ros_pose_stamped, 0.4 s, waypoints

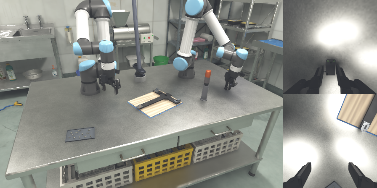R 379 -328 141, 0 0 -100, 77 64 0, 85. L 406 571 36, -22 3 -98, 96 -16 -22, 32. Camera 1451 -522 700, -82 31 -48, 35 94 0
right_pose: {position: {x: 0.3788, y: -0.3283, z: 0.1411}, orientation: {x: -0.424, y: -0.906, z: -0.001, w: 0.000}}
right_gripper: {position: 0.0854}
left_pose: {position: {x: 0.4056, y: 0.5711, z: 0.0363}, orientation: {x: -0.758, y: -0.643, z: 0.075, w: 0.083}}
left_gripper: {position: 0.0319}

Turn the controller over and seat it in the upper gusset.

right_pose: {position: {x: 0.3790, y: -0.3283, z: 0.1415}, orientation: {x: -0.424, y: -0.906, z: -0.002, w: 0.001}}
left_pose: {position: {x: 0.4058, y: 0.5714, z: 0.0367}, orientation: {x: -0.758, y: -0.643, z: 0.074, w: 0.082}}
left_gripper: {position: 0.0000}
